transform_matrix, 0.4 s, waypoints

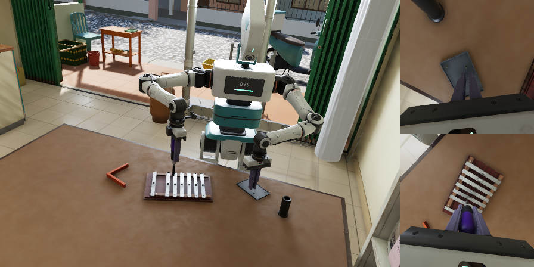R 480 -321 933, -1 0 -100, 91 41 0, 30. L 465 68 792, 0 0 -100, 39 -92 0, 10. Base. Camera 1704 -251 1703, -89 3 -46, -2 100 9
right matrix: -0.407 0.914 -0.006 0.480 0.914 0.407 0.003 -0.321 0.005 -0.004 -1.000 0.933; gripper: 0.030
left matrix: 0.921 0.389 -0.001 0.465 0.389 -0.921 -0.001 0.068 -0.001 0.000 -1.000 0.792; gripper: 0.010
base: 0.000 0.000 0.000

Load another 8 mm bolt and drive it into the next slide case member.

right matrix: -0.408 0.913 0.005 0.557 0.913 0.408 -0.001 -0.310 -0.003 0.005 -1.000 0.917; gripper: 0.021
left matrix: 0.922 0.388 -0.001 0.465 0.388 -0.922 -0.002 0.068 -0.001 0.001 -1.000 0.791; gripper: 0.009
